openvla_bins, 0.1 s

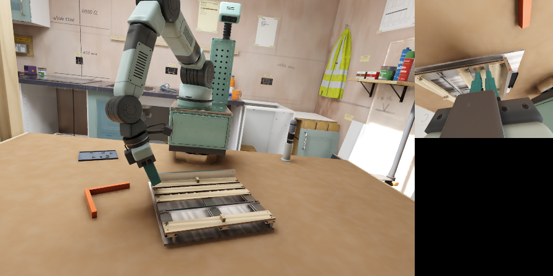R -156 122 713, 27 87 40, -35 -30 89, 11. Camera 1160, 11 -96 -27

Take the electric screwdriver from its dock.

145 123 132 129 121 129 30
